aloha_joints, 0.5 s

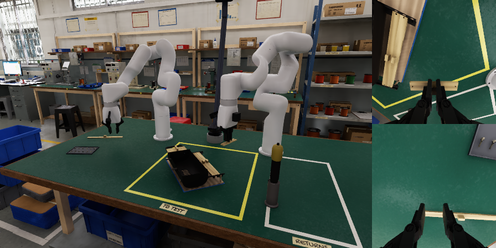R joints -26 -18 -37 160 -18 36 -73, 217 -591 77, 0 1 -100, 45 -89 -1, 34. L joints 28 -29 12 157 7 53 99, 286 139 151, 0 1 -100, -90 44 1, 7. Camera 1280 342 530, -88 -37 -30, -38 92 -2
[0.494, -0.513, 0.217, 2.739, 0.121, 0.917, 1.728, 0.08, -0.449, -0.316, -0.641, 2.800, -0.312, 0.629, -1.279, 0.38]

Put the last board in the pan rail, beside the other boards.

[0.560, -0.123, 0.375, 2.446, 0.064, 0.819, 1.746, 0.00, -0.385, -0.014, -0.807, 2.580, -0.023, 0.565, -1.585, 0.38]
